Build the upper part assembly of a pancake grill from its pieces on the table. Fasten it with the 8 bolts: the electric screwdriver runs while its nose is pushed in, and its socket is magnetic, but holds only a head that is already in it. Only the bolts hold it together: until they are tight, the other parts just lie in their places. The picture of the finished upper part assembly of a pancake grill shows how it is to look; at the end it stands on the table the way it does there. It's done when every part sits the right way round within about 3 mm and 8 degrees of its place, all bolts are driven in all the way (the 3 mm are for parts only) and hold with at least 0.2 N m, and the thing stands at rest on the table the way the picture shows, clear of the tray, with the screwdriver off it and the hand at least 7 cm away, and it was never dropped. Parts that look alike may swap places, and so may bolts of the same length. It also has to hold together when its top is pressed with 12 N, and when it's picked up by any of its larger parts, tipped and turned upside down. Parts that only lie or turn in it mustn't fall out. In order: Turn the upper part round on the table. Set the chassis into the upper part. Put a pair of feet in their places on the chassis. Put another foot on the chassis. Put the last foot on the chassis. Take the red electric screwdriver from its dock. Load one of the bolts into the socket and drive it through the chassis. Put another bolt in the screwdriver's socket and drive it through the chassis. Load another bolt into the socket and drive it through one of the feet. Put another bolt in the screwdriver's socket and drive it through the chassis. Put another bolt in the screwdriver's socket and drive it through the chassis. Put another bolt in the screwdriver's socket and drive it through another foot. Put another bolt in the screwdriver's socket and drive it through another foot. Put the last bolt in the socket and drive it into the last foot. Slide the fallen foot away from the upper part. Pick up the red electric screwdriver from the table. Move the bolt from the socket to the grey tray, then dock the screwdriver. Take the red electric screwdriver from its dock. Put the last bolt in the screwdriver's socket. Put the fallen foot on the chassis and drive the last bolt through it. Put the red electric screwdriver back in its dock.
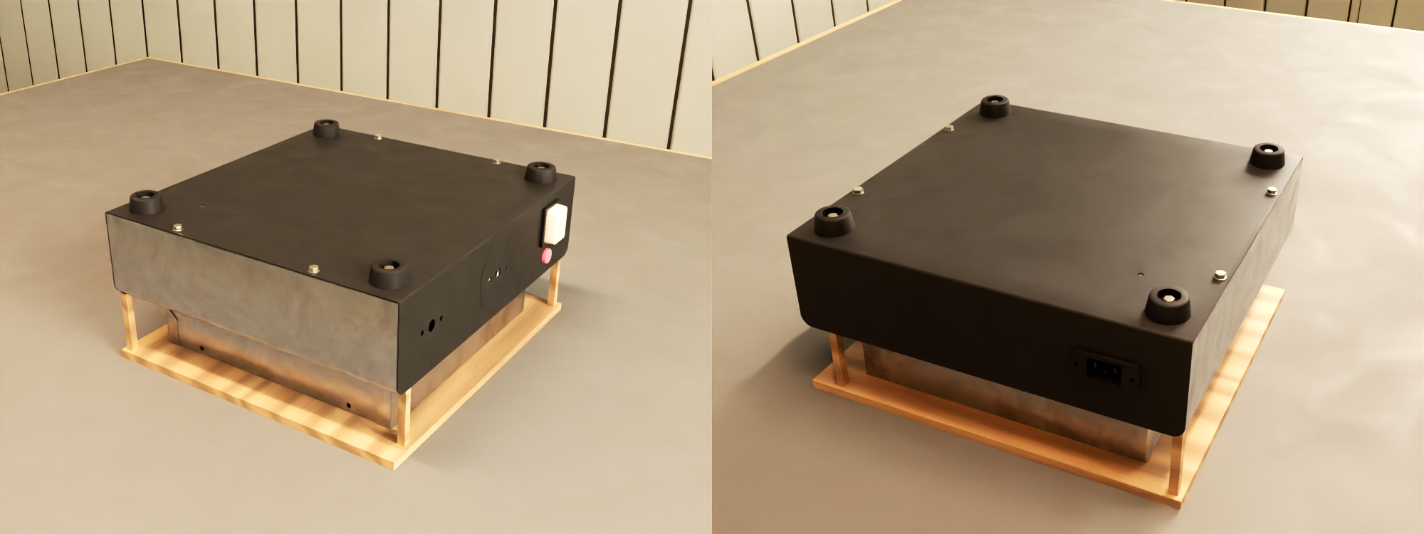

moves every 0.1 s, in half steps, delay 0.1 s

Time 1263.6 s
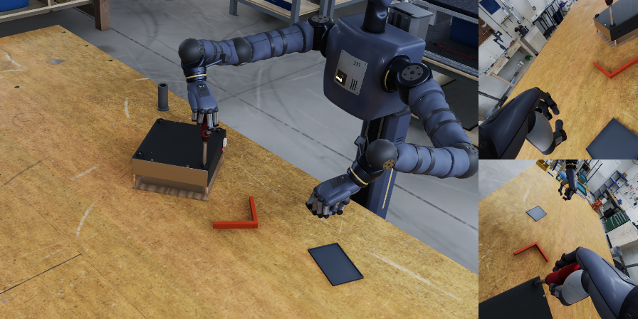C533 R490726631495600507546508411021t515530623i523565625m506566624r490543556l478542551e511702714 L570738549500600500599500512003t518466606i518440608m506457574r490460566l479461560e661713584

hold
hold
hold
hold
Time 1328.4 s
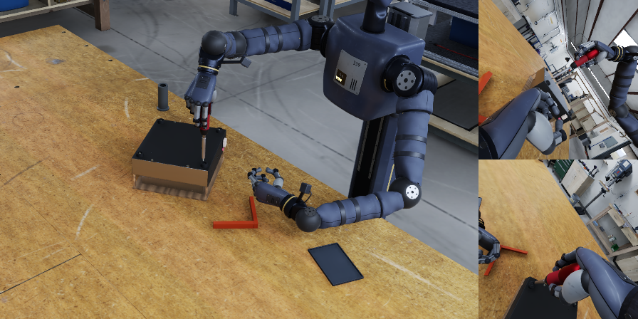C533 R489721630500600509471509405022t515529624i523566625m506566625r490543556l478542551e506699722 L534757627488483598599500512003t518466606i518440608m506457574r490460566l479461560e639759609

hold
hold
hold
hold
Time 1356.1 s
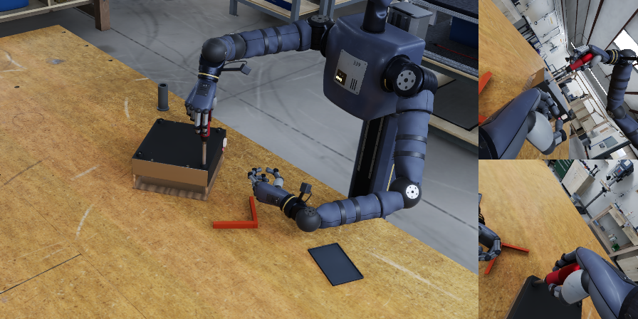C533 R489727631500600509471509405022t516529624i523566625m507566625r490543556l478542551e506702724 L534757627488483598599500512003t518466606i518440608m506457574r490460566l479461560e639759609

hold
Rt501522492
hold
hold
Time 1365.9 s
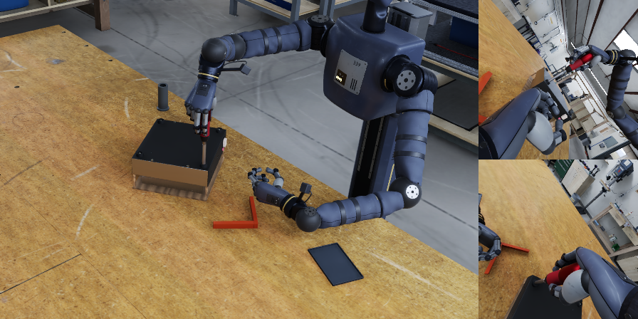C533 R489727631500600509471509405022t515530624i524566625m506566625r490543556l478542551e506703724 L534757627488483598599500512003t518466606i518440608m506457574r490460566l479461560e639759609

hold
hold
R498502501
hold
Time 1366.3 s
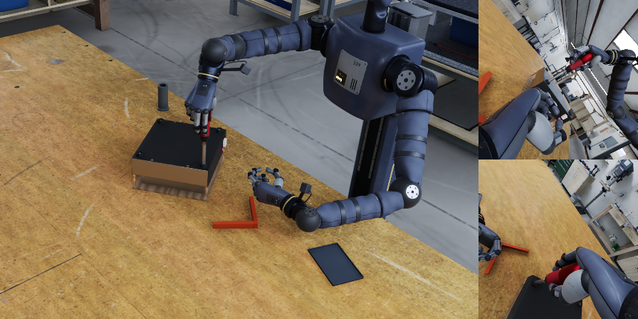C533 R489727631500600509471509405022t515530624i524566625m506566625r490543556l478542551e506703724 L534757627488483598599500512003t518466606i518440608m506457574r490460566l479461560e639759609

hold
hold
hold
hold
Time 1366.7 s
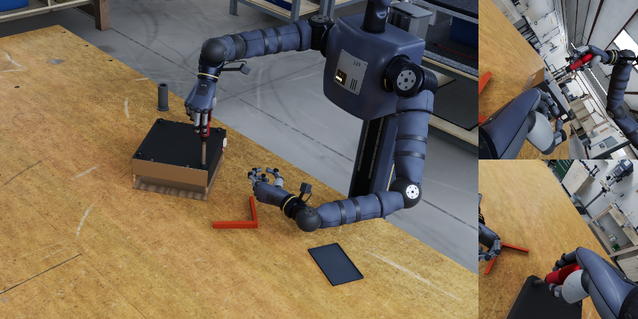C533 R489727631501600509471509405022t516530624i524567625m506566625r490543556l478542551e506703724 L534757627488483598599500512003t518466606i518440608m506457574r490460566l479461560e639759609

hold
hold
Rt501522493
hold
Rt500522492m501491497
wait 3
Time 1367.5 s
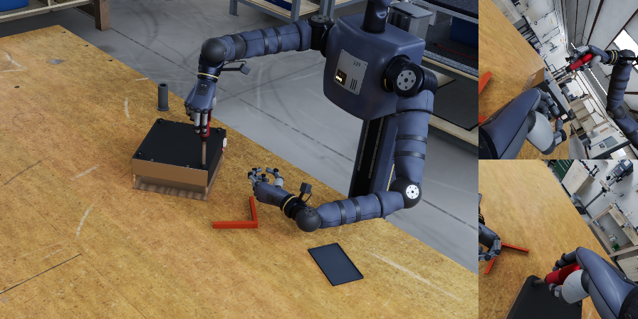C533 R489727631500600509471509405022t515530624i524566625m507566625r490543556l478542551e506703724 L534757627488483598599500512003t518466606i518440608m506457574r490460566l479461560e639759609

hold
hold
hold
Rt501522492
hold
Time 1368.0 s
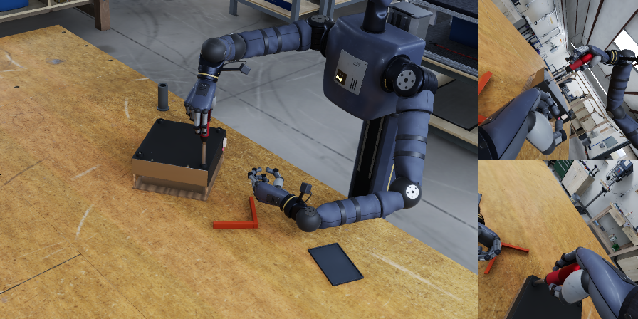C533 R489727631500600509471509405022t515530624i524566625m507566625r490543556l478542551e506703724 L534757627488483598599500512003t518466606i518440608m506457574r490460566l479461560e639759609

hold
hold
hold
hold
hold
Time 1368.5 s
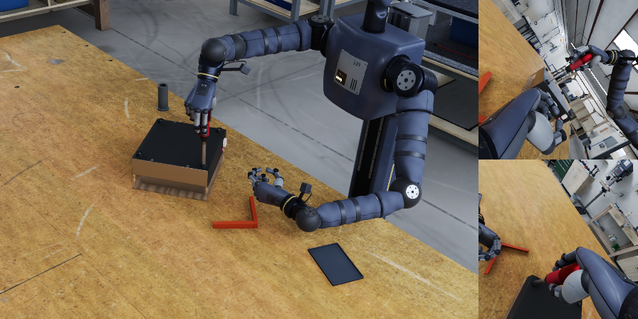C533 R489727631500600509471509405022t515530624i524566625m507566625r490543556l478542551e506703724 L534757627488483598599500512003t518466606i518440608m506457574r490460566l479461560e639759609

hold
hold
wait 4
R500504500
R500506500
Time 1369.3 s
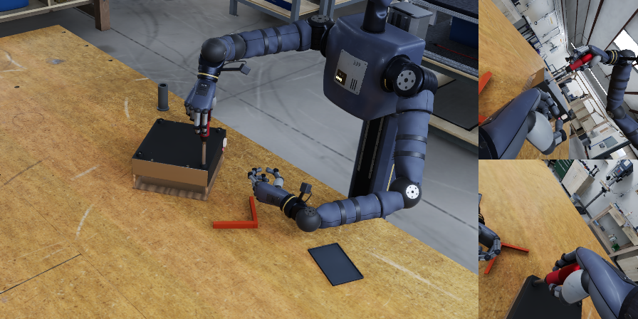C533 R489727631500600509471509405022t515530624i524566625m507566625r490543556l478542551e506703724 L534757627488483598599500512003t518466606i518440608m506457574r490460566l479461560e639759609

R499510502
R499510502
R500512500
R500512500m499490496
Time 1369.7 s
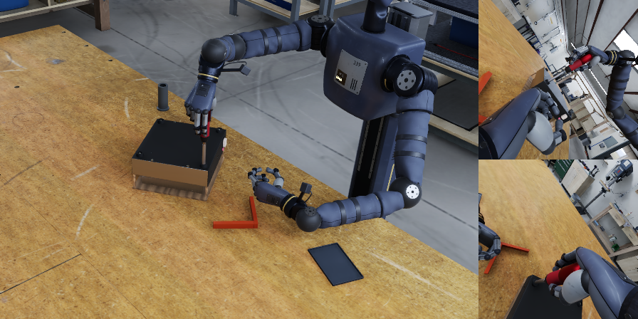C533 R489727631500600509471509405022t515530624i524567625m507566625r490543556l478542551e506703725 L534757627488483598599500512003t518466606i518440608m506457574r490460566l479461560e639759609

R500512500t502522492
R496512499t504522492
Rt507523493i498492498
hold
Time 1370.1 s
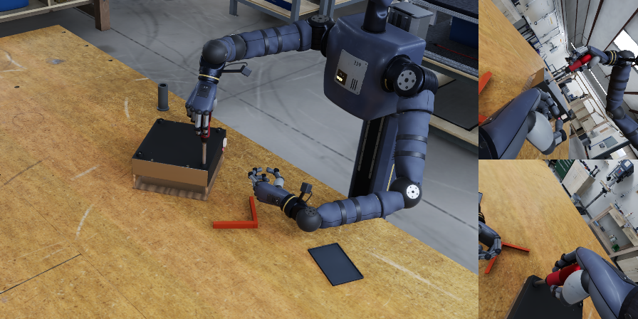C533 R489728631500600509471509405021t511529623i524565625m507566625r490543556l478542551e506703724 L535757627488483598599500512003t518466606i518440608m506457574r490460566l479461560e639759609

Rt510523493
Rt510523492i498491497
Rt511523492
hold
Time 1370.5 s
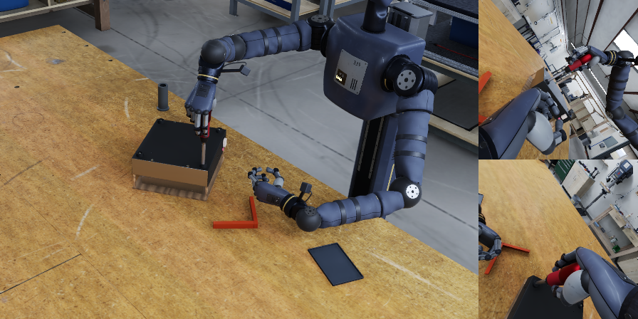C533 R489728631500600508472508404021t509530623i524565625m507567625r490543556l478542551e506704725 L535756627488483598599500512003t518466606i518440608m506457574r490460566l479461560e639759609

Rt512523492
Ri497489497
hold
hold
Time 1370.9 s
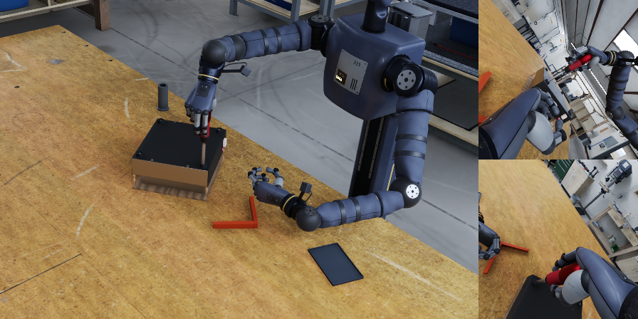C533 R489728631499600508471508405022t512529623i524566625m507566625r490543556l478542551e506704725 L534756627488483598599500512003t518466606i518440608m506457574r490460566l479461560e639759609

Rt511523492
hold
hold
hold
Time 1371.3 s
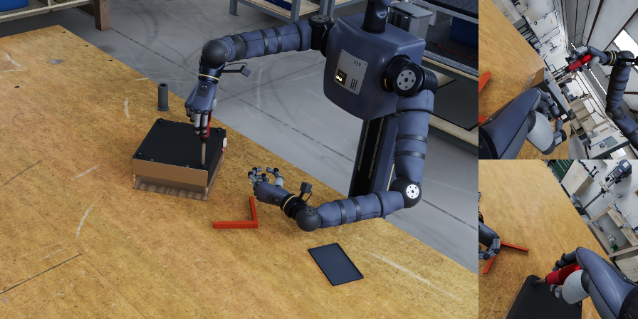C533 R489728631499600509471508405022t513529624i523566625m506566625r490543556l478542551e506704725 L534756627488483598599500512003t518466606i518440608m506457574r490460566l479461560e639759609

Rt511523492
hold
hold
hold
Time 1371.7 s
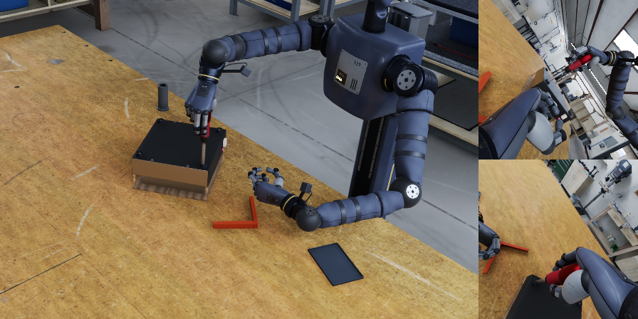C533 R489728631499600509471508405022t514529624i523566625m506566625r490543556l478542551e506704725 L534756627488483598599500512003t518466606i518440608m506457574r490460566l479461560e639759609

hold
hold
hold
hold
hold
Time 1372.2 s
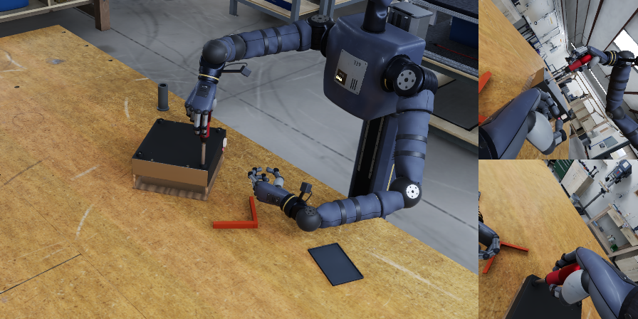C533 R489728631499600509471508405022t515529624i523566625m506566625r490543556l478542551e506704725 L534756627488483598599500512003t518466606i518440608m506457574r490460566l479461560e639759609

hold
Rm499491497
hold
hold
Rm500492497
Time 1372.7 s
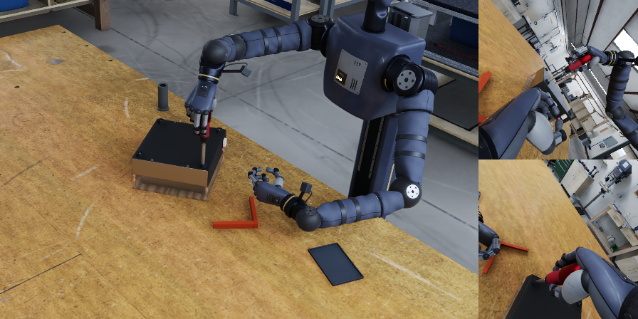C533 R489728631499600509471508405022t515529624i523567625m505565625r490543556l478542551e506704725 L534756627488483598599500512003t518466606i518440608m506457574r490460566l479461560e639759609

hold
hold
hold
hold
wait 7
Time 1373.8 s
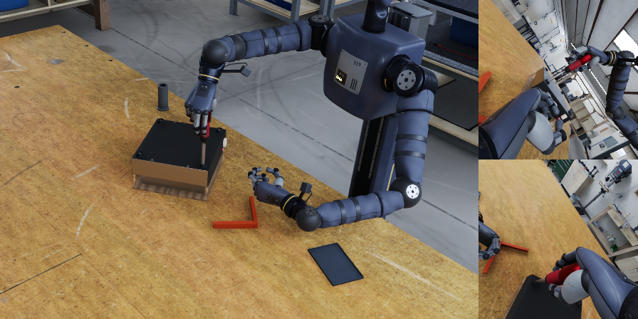C533 R489728631499600509471508405022t516529624i523567625m506565625r490543556l478542551e506704725 L534756627488483598599500512003t518466606i518440608m506457574r490460566l479461560e639759609

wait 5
Rt508523492
hold
hold
Rt507523492
hold
